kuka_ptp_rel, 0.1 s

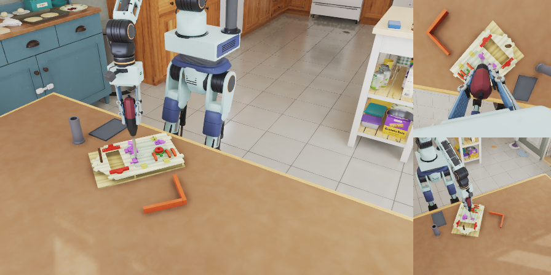R joints -9 46 7 85 -4 44 -9, 603 151 184, 7 6 -100, 43 -90 -2, 34. Torso joints 429. Base. Camera 1338 923 773, -71 -46 -54, -54 84 0

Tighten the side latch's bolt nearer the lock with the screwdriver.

PTP_REL {A1 -0.63, A2 1.59, A3 -0.31, A4 -3.23, A5 -0.25, A6 3.11, A7 0.33}
GRIP(0.0)
